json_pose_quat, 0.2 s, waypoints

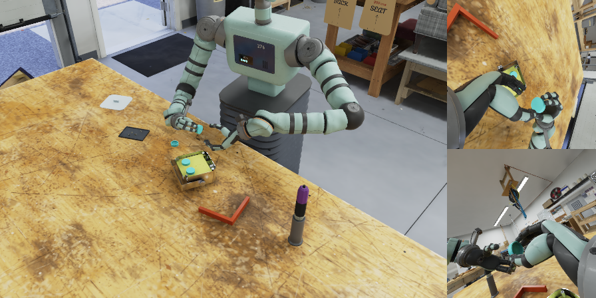R 500 7 207, 0 100 0, 87 0 49, 26, tips 12 20 104, 20 58 105, 6 59 105. L 500 63 204, 0 -100 0, -50 0 87, 44, tips 13 -11 105, 20 -67 105, 6 -68 105. Base. Camera 1424 748 1026, -65 -45 -61, -56 83 0
{"right": {"position": [0.500, 0.007, 0.207], "rotation": [0.357, -0.355, -0.613, -0.610], "gripper": 0.026, "thumb": [0.012, 0.020, 0.104], "index": [0.020, 0.058, 0.105], "middle": [0.006, 0.059, 0.105]}, "left": {"position": [0.500, 0.063, 0.204], "rotation": [0.683, 0.684, -0.182, 0.182], "gripper": 0.044, "thumb": [0.013, -0.011, 0.105], "index": [0.020, -0.067, 0.105], "middle": [0.006, -0.068, 0.105]}, "base": [0.000, 0.000, 0.000]}

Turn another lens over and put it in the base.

{"right": {"gripper": 0.011, "thumb": [0.013, 0.031, 0.102], "index": [0.019, 0.054, 0.104], "middle": [0.005, 0.053, 0.103]}, "left": {"position": [0.500, 0.053, 0.205], "rotation": [0.679, 0.687, -0.177, 0.188], "thumb": [0.013, -0.010, 0.105], "middle": [0.005, -0.067, 0.105]}}
